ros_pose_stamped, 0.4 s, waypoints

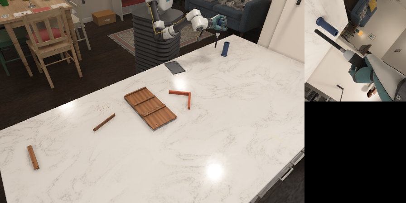R 652 -188 279, 94 32 -9, -33 94 -7, 0, tips 35 61 104, 20 35 71, 5 34 70, -9 31 65, -24 37 54. Base. Camera 996 -1557 832, -43 61 -67, 83 56 -1
pose: {position: {x: 0.6517, y: -0.1881, z: 0.2791}, orientation: {x: -0.146, y: 0.722, z: 0.086, w: 0.671}}
gripper: {position: 0.0000}
thumb: {thumb_x: 0.0353, thumb_y: 0.0612, thumb_z: 0.1038}
index: {index_x: 0.0196, index_y: 0.0351, index_z: 0.0709}
middle: {middle_x: 0.0051, middle_y: 0.0341, middle_z: 0.0702}
ring: {ring_x: -0.0090, ring_y: 0.0307, ring_z: 0.0654}
little: {little_x: -0.0235, little_y: 0.0371, little_z: 0.0544}
base: {forward: 0.0000, left: 0.0000, turn_left: 0.000}

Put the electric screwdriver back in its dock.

pose: {position: {x: 0.6509, y: -0.1895, z: 0.2796}, orientation: {x: -0.146, y: 0.723, z: 0.086, w: 0.670}}
thumb: {thumb_x: 0.0345, thumb_y: 0.0634, thumb_z: 0.1031}
index: {index_x: 0.0215, index_y: 0.0442, index_z: 0.0571}
middle: {middle_x: 0.0051, middle_y: 0.0437, middle_z: 0.0583}
ring: {ring_x: -0.0100, ring_y: 0.0407, ring_z: 0.0534}
little: {little_x: -0.0205, little_y: 0.0377, little_z: 0.0545}
base: {forward: 0.0082, left: 0.0577, turn_left: -0.001}
